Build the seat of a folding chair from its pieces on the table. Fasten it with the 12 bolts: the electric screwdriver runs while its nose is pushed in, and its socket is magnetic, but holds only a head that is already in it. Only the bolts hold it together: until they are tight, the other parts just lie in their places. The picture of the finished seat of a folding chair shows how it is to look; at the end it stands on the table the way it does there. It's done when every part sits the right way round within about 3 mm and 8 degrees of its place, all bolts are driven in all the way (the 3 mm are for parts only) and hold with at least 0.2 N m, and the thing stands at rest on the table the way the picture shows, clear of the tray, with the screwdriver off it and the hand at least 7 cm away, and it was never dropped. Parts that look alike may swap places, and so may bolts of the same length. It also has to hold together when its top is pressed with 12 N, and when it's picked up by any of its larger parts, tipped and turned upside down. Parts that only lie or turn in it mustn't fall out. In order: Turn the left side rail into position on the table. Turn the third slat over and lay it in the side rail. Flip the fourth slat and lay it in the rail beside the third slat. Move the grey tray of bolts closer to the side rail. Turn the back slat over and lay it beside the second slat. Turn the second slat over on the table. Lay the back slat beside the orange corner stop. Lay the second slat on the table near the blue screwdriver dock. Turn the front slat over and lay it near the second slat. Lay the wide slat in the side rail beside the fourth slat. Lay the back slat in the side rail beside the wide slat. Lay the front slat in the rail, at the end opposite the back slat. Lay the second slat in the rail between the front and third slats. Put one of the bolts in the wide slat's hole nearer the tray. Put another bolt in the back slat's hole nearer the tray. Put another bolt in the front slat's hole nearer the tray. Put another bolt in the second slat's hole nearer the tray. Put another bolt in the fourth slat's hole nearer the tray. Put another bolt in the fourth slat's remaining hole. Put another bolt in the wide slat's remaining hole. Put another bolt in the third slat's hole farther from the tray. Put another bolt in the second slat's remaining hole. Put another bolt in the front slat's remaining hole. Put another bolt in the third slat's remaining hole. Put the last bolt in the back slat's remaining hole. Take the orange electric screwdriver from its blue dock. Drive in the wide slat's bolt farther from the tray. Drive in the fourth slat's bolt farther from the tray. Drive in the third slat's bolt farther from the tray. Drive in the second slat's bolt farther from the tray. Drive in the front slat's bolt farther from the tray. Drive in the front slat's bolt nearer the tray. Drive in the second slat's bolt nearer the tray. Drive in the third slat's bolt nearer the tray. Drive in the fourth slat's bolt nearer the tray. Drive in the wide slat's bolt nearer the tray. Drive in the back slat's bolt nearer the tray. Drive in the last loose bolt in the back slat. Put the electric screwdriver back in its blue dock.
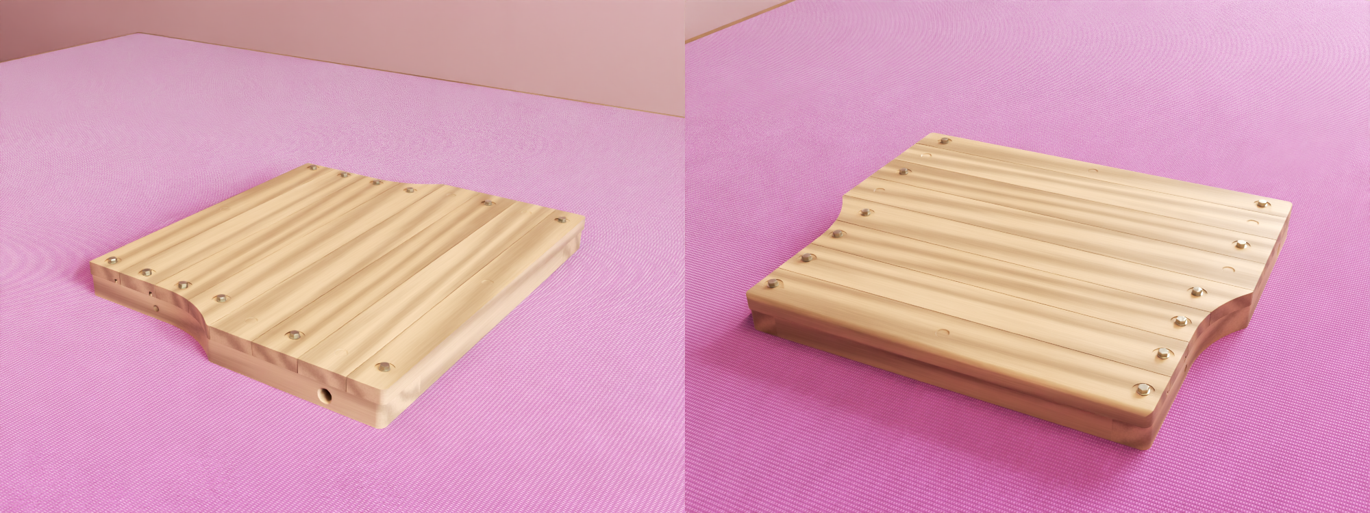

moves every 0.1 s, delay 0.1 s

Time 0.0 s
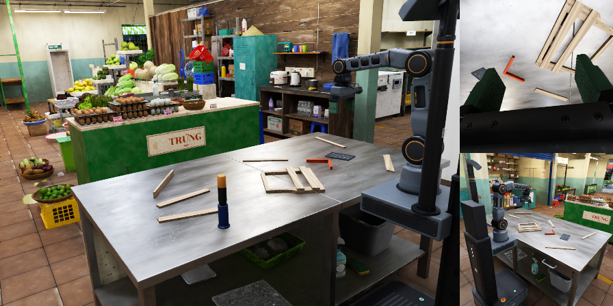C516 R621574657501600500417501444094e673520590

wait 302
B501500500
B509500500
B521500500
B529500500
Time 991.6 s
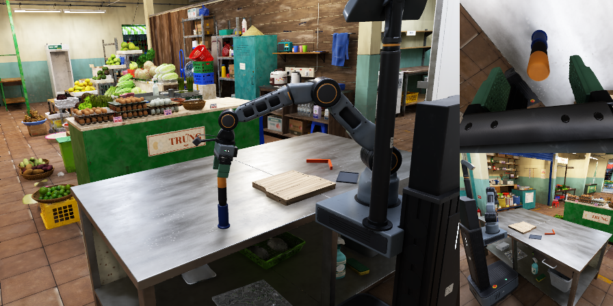C516 R485609564480598496479499598079e577539563

hold
hold
hold
hold
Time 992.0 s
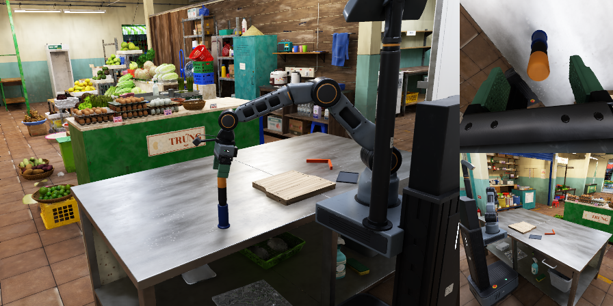C516 R485609564480598496479499598079e577539563

hold
hold
hold
hold
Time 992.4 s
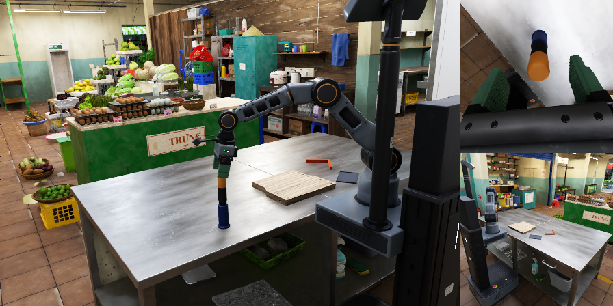C516 R485609564480598496479499598079e577539563

done
